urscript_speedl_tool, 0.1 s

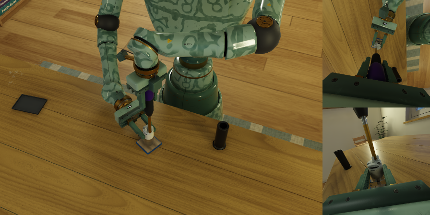R -61 925 673, 62 14 -77, -78 0 -63, 35. L -50 743 657, -2 100 0, 74 1 68, 35. Base. Camera 989, -1 76 65, 100 1 0

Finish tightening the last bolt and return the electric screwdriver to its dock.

speedl(in_tool([0.000, 0.000, 0.000, 0.00, 0.00, 0.00]), a=5) # right
rq_move(179) # right
speedl(in_tool([0.006, 0.003, 0.018, 0.00, 0.00, 0.00]), a=5) # left
rq_move(198) # left
set_base([0.000, 0.000, 0.00])
